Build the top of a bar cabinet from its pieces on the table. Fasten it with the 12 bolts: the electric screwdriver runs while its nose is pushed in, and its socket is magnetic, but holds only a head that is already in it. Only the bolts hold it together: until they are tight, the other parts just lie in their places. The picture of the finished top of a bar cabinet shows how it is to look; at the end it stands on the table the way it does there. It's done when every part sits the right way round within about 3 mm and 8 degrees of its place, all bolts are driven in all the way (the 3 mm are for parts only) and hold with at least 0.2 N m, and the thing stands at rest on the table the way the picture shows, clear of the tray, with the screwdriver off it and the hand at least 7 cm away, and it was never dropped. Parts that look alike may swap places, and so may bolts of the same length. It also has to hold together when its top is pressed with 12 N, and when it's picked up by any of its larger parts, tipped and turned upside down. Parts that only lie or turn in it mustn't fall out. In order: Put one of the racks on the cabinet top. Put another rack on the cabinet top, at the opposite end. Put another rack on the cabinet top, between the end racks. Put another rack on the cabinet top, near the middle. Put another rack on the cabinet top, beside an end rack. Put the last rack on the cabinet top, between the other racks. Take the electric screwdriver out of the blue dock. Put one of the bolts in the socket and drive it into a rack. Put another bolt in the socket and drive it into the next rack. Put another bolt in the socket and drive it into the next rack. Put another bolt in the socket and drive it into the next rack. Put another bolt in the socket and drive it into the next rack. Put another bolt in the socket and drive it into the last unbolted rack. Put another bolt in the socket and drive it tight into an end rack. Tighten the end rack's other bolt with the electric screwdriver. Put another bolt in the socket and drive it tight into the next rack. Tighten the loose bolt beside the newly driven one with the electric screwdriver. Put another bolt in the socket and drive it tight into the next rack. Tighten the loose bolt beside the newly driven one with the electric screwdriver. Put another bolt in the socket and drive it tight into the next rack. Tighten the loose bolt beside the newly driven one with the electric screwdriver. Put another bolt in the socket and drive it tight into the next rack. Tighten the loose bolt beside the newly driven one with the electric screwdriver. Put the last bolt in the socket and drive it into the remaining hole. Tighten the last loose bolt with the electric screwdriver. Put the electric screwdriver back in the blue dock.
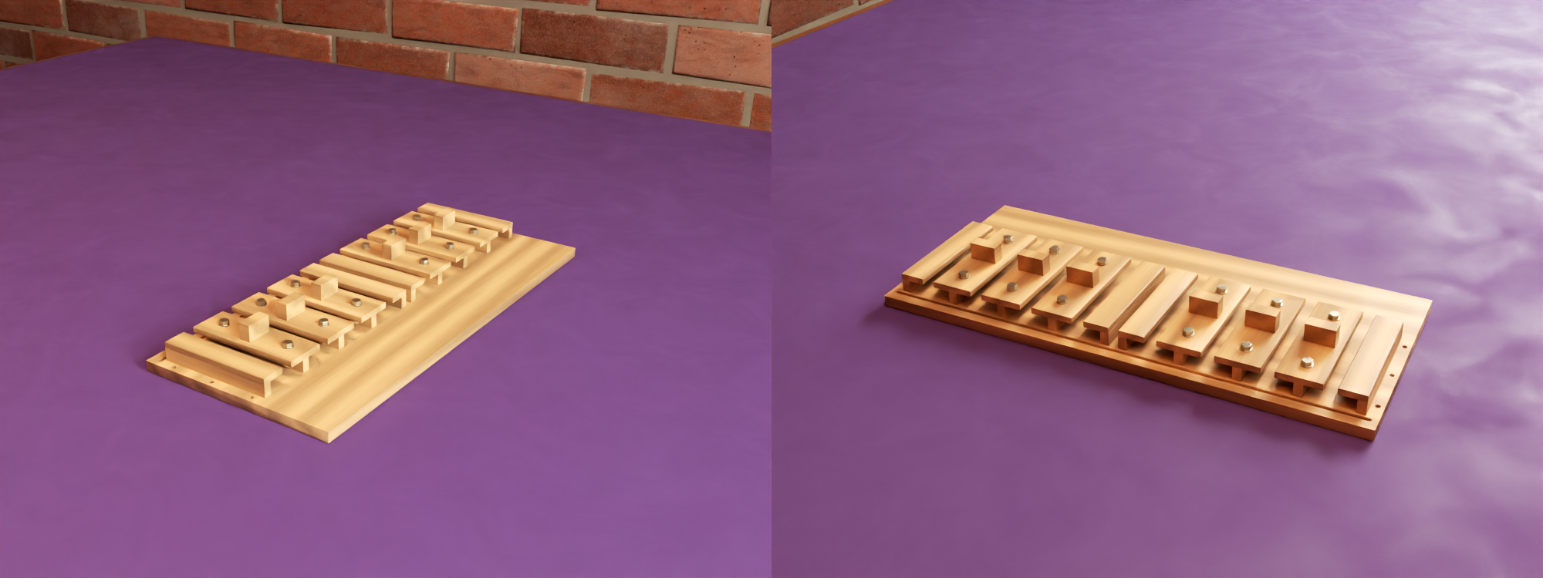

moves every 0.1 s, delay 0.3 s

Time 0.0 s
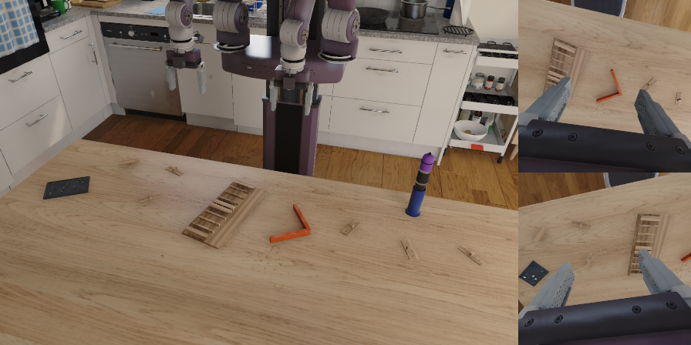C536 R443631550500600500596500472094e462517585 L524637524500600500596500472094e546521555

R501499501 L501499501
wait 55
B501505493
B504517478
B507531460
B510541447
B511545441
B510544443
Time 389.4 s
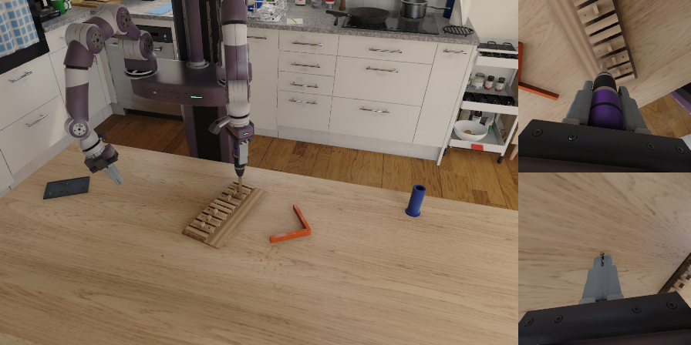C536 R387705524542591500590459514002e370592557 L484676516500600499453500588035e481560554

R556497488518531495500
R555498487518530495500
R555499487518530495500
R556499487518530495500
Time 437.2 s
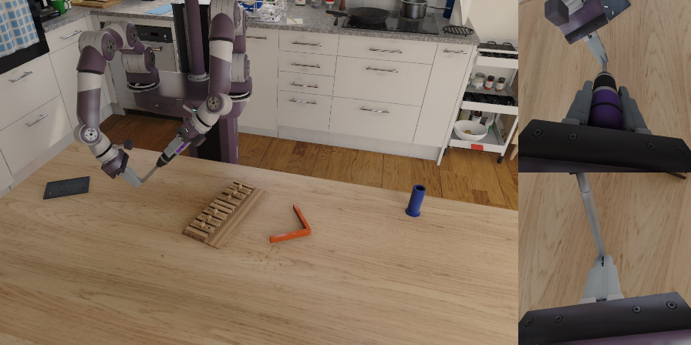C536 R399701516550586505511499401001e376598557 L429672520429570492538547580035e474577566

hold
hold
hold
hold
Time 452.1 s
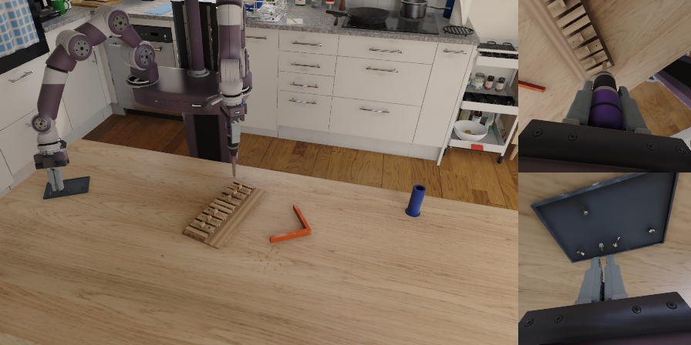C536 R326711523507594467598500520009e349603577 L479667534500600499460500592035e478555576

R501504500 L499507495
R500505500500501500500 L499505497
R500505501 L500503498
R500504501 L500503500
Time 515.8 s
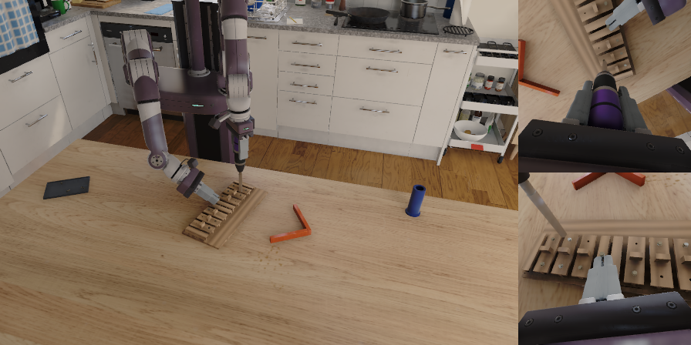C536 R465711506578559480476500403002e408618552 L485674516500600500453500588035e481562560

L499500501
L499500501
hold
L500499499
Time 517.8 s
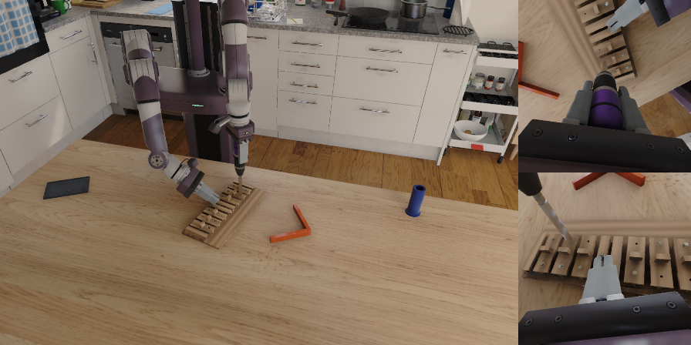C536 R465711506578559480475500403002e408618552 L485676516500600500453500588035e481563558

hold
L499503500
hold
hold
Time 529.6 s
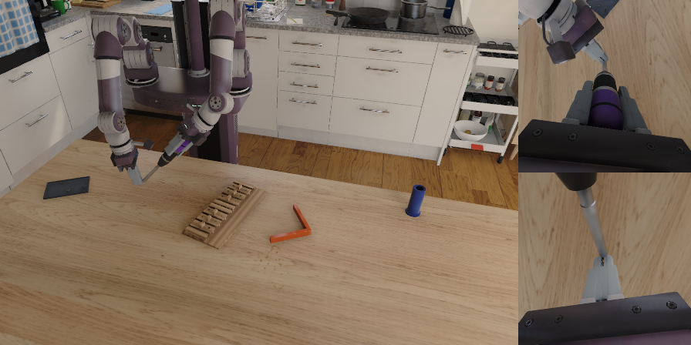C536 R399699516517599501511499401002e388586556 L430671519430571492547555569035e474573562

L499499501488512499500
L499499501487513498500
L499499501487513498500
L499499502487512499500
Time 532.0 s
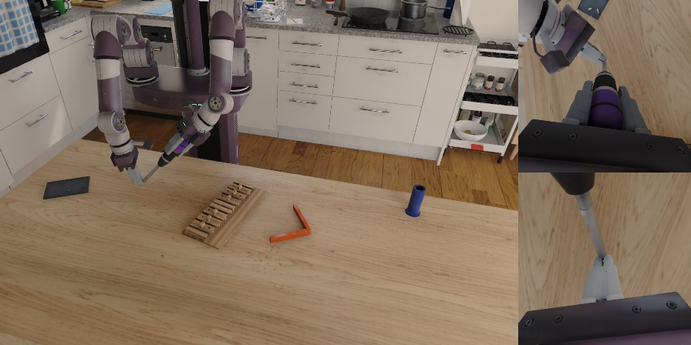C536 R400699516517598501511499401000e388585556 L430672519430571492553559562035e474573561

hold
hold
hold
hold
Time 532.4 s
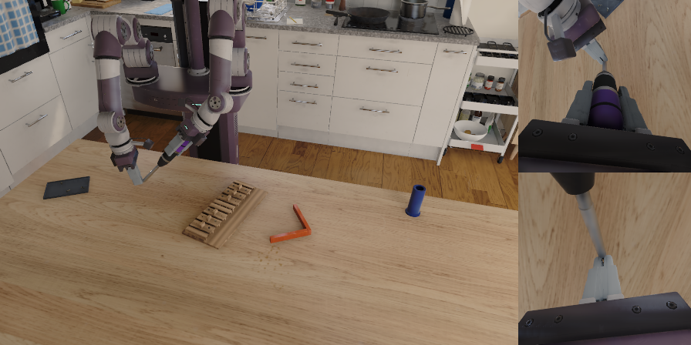C536 R399699516517598501511499401002e388585556 L430671519430571492542550576035e474572560

hold
hold
hold
R500499502500500500514
R500500502500500500509
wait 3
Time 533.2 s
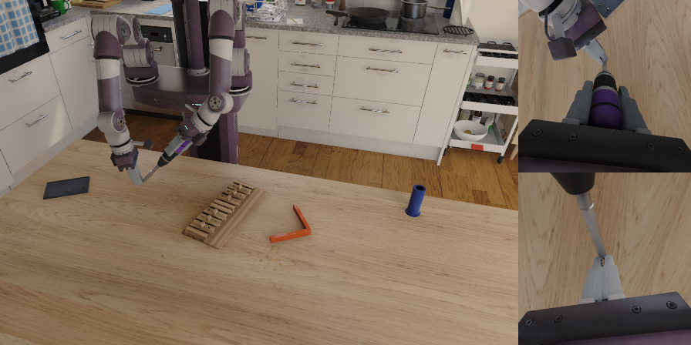C536 R400699516517598501511499401016e388585556 L430671519430571492542550576035e474572561

R497501500
R493505500501501500500 L500499501500500501500
R484507503502508501500 L502498501501500500500
R473508506503518502503 L504497501502498499500
R462506510505530503500 L508496500504496497500
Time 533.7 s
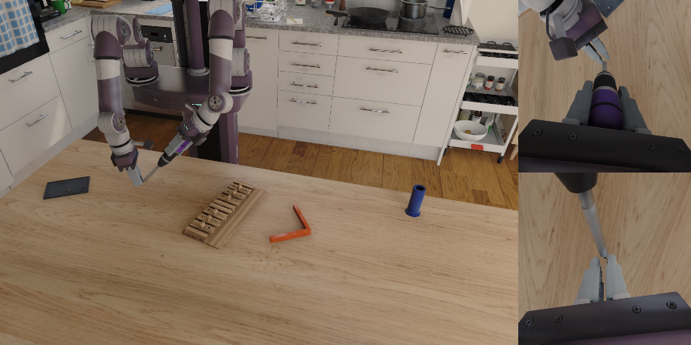C536 R399700516517598501511499401011e387587555 L430671519430571492542550576035e474572560

R454503514507540503495 L512495500505495496500
R451501515507546504500 L516493498507493494500
R451500515507549505500 L520492498509490492500
R452500514507550505500 L523491498510489491500
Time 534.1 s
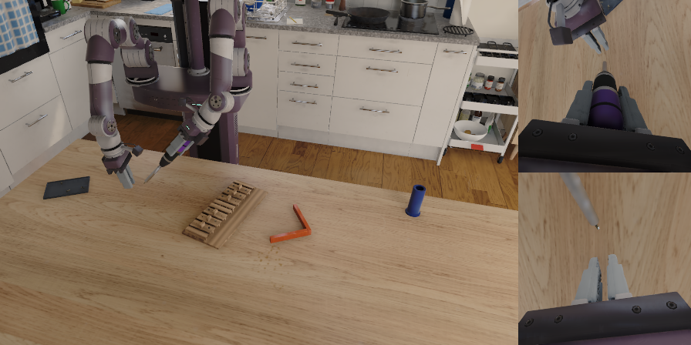C536 R386703519515599502478505403014e378587555 L433671518433573492540546579035e475570561

R453499513507550505500 L524491499510488491500
R453499512507550505500 L523492498509487491500
R453500511506550506500 L523492497509486490500
R454503510505545506500 L524493497509486490500
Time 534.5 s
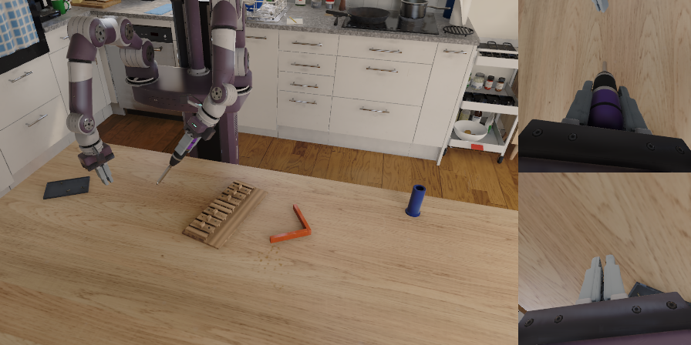C536 R366704524512599503420511441007e367587557 L441668517443582494533530590035e476564563

R457506509504538505500 L524493497508486490500
R461511508503527504500 L523494497507486490500
R466515507502515503500 L523494497507485490500
R474516506501506502500 L523495498507485490500
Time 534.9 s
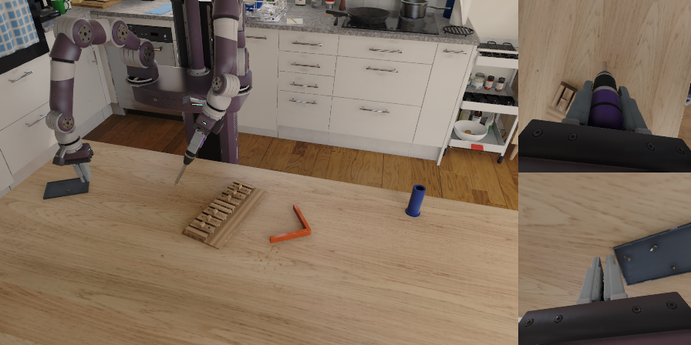C536 R346705529508600504400508506007e356589560 L451665516456590495517514598035e477560564

R483512505500502501500 L523496498506485489500
R491507503 L523496497505485489500
L523496497504485489500
L523497497503484490500
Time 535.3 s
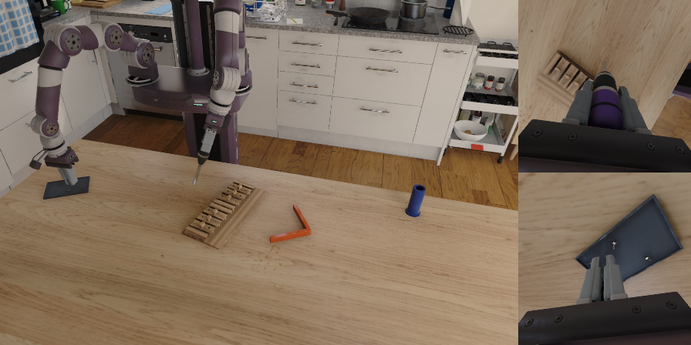C536 R333711531507600506404505526007e348595560 L461664515471596497497502600035e478558565

L522499497503484490500
L521501498502486490500
L520503498502489491500
L518504498501491494500
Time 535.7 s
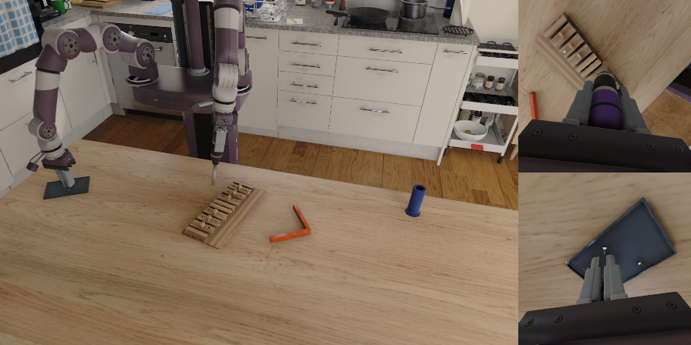C536 R332712532506600505404505526007e348596560 L470663514487599498475498597035e478558564

L516505499500493496500
L512505500500496497500
L507504500
L504502500
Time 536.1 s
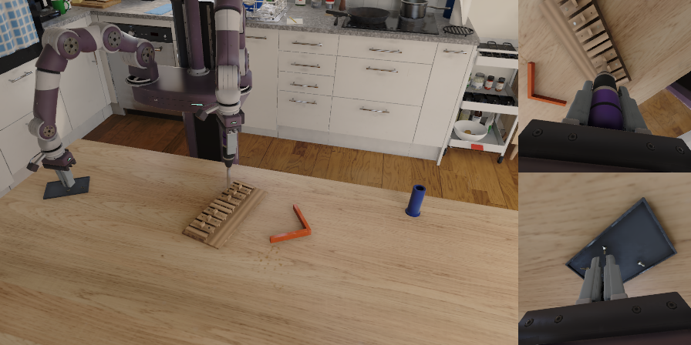C536 R332712531506600505404505526007e348596560 L478665512498600500460499592035e479559562

hold
hold
hold
hold
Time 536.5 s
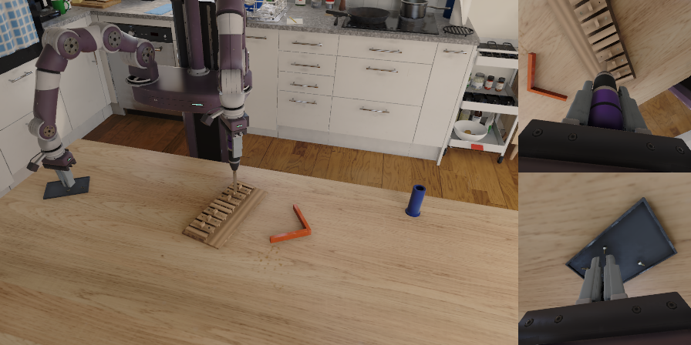C536 R332712531506600505404505526007e348596560 L481667512500600500458500591035e479560560

hold
hold
hold
hold
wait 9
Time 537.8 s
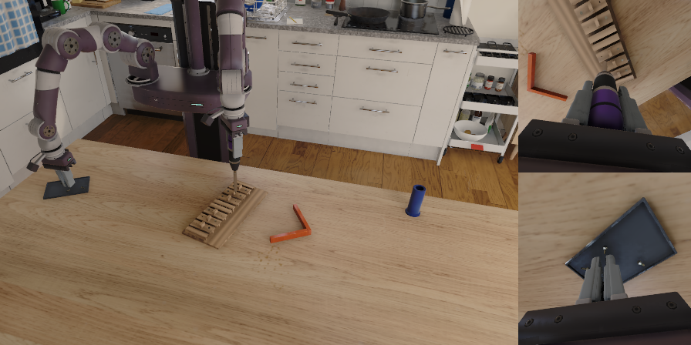C536 R332712531506600505404505526007e348596560 L481667512500600500458500591035e479560560

hold
hold
hold
hold
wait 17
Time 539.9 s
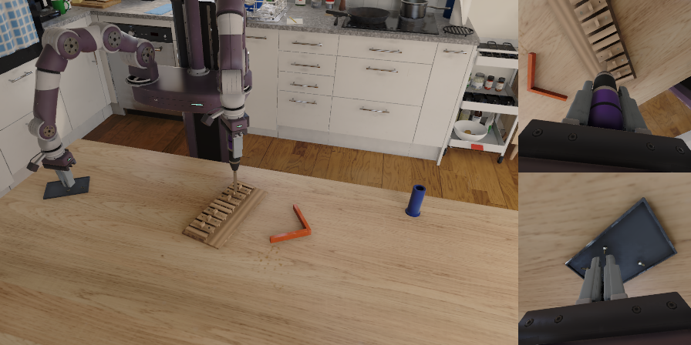C536 R332712531506600505404505526007e348596560 L481667512500600500458500591035e479560560

hold
hold
hold
hold
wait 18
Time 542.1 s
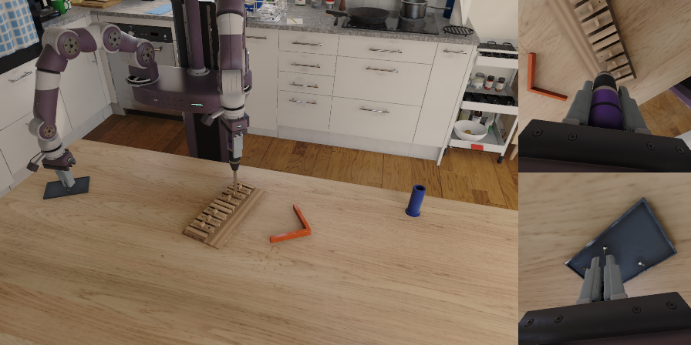C536 R332712531506600505404505526007e348596560 L481667512500600500458500591035e479560560

hold
hold
hold
hold
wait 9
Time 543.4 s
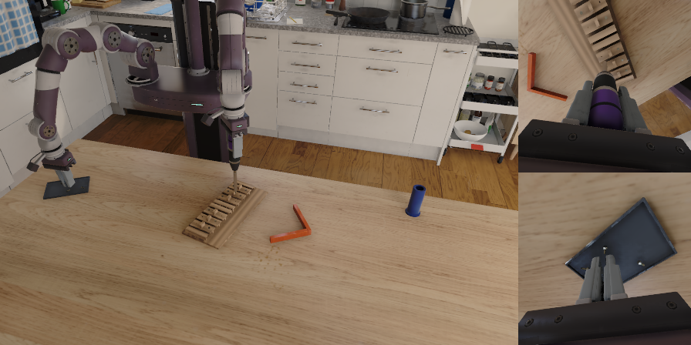C536 R332712531506600505404505526007e348596560 L481667512500600500458500591035e479560560

hold
hold
hold
hold
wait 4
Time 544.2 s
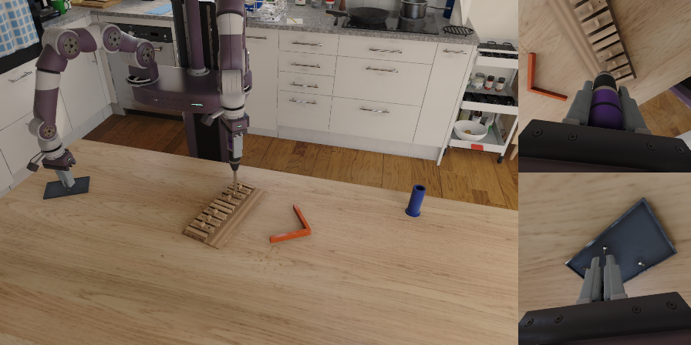C536 R332712531506600505404505526007e348596560 L481667512500600500458500591035e479560560

hold
hold
hold
hold
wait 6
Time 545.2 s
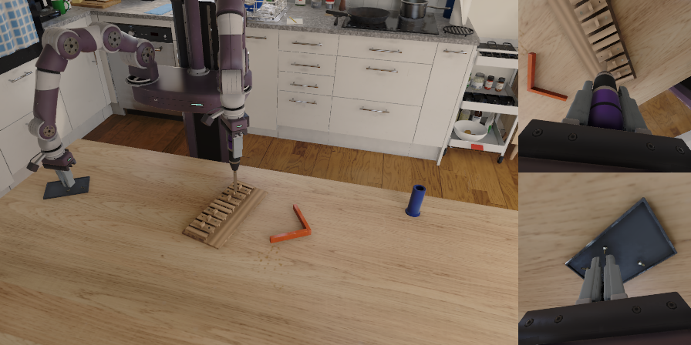C536 R332712531506600505404505526007e348596560 L481667512500600500458500591035e479560560

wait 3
R500500501 L500500500
R500501501 L500502499
R500503501 L499505497
R500503501 L499508495
R500504501500501500500 L499508495
R499504501 L499505496
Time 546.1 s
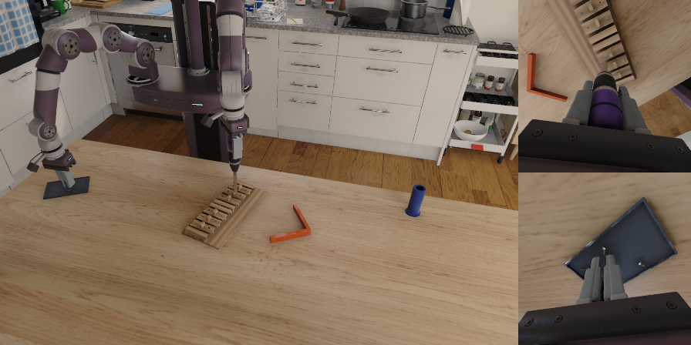C536 R332713532506600505404505526007e348597560 L481669511500600500458500591035e479561559

R499504501 L499503499
R500503501 L499503500
R500503501 L500502501
R500503501 L500501501
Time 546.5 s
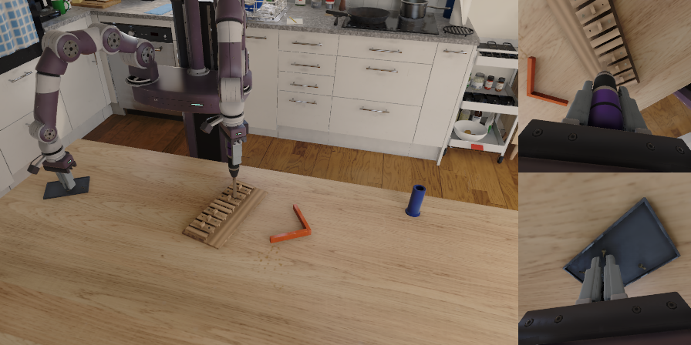C536 R332715532506600506404505527007e347599560 L480672509500600500458500591035e479563556

R500502501 L500501501
R500501501 L500501501
hold
R500500500
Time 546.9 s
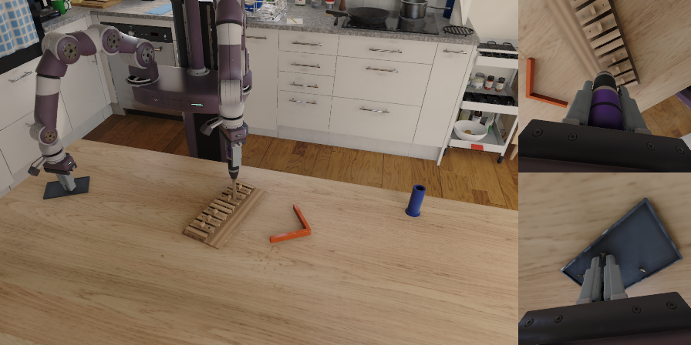C536 R332717532506600506404505527007e347600559 L480674509500600500458500591035e479564555

hold
hold
hold
hold
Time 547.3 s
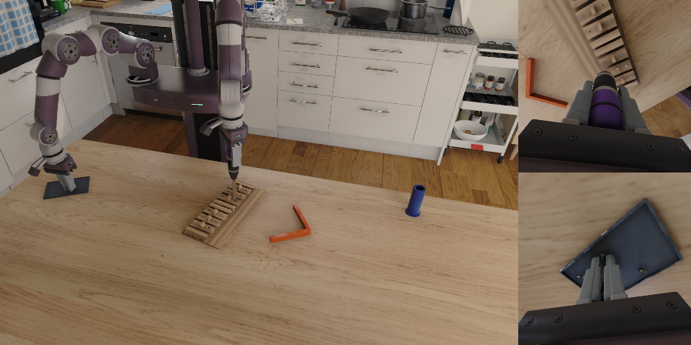C536 R331717532506600505404505527007e347600559 L480674509500600500458500591035e479564555

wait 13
L501499501
L501497501
hold
hold
hold
L501499501
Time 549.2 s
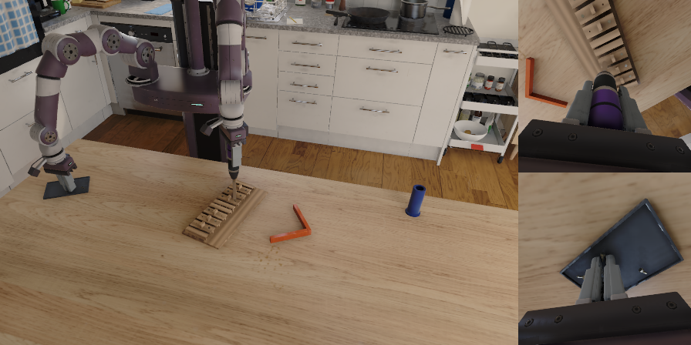C536 R331717532506600506404505527007e347600559 L480673509500600500458500591035e479564555

L501500501
L501501501
hold
hold
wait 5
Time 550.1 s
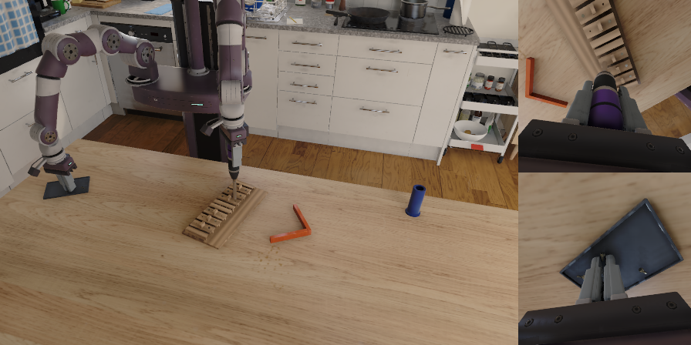C536 R331717532506600505404505527007e347600559 L480674509500600500458500591035e479564555

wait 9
L500500500
L500499500
L501497501
L501497501
hold
L500499501
L500500501
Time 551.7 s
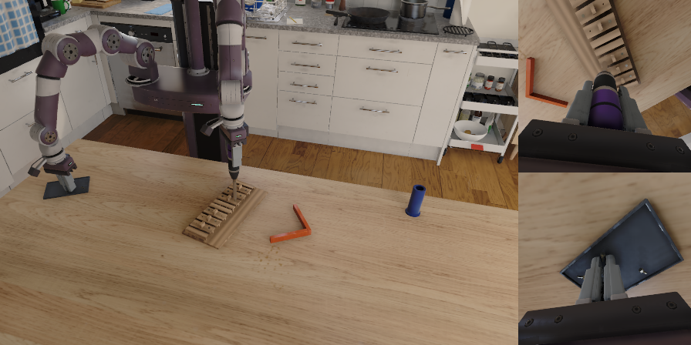C536 R331717532506600506404505527007e347600559 L481673509500600500458500591035e479564555

L500500501
L500500501
hold
hold
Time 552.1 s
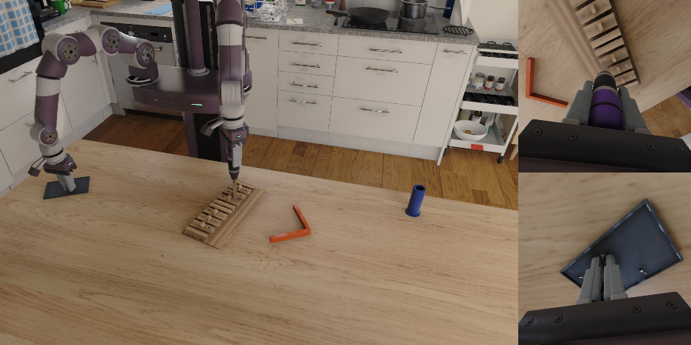C536 R331717532506600506404505527007e347600559 L480674509500600500458500591035e479564555

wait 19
L500499501
R501499501 L500500501
L500501500
L500501500
hold
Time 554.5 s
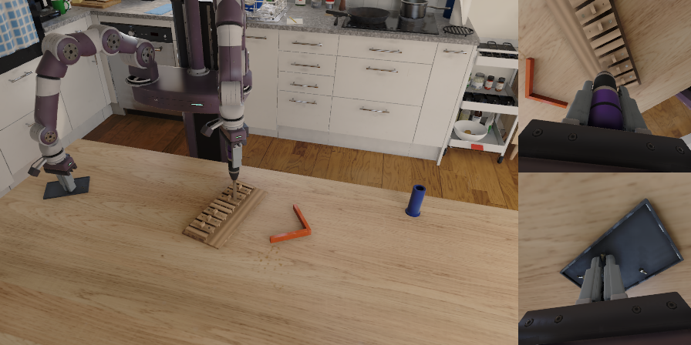C536 R331717532506600506404505527007e347600559 L480675509500600500458500591035e479564554

hold
R500499501
hold
hold
hold
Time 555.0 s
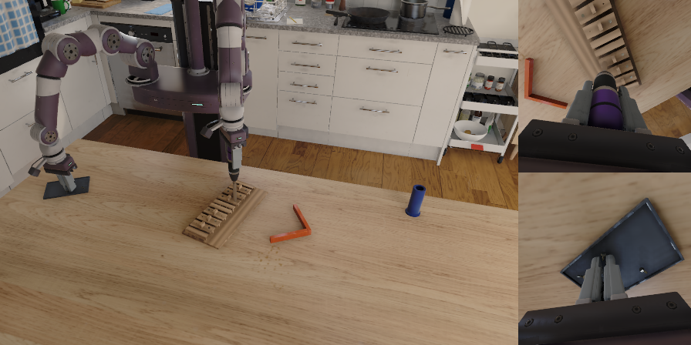C536 R332717532506600506404505527007e347600559 L480675509500600500458500591035e479565554

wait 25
R500499501499500500493
L500501501
L500503501
L500505501
L501505501500500500500
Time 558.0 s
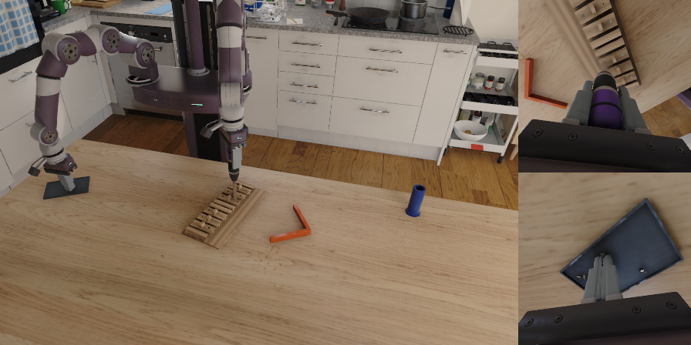C536 R331717532506600505404505527001e347600559 L480675509500600500458500591035e479565554

R501494500 L501505501
R501487501
R506479500500499499500
R514475498500496498500
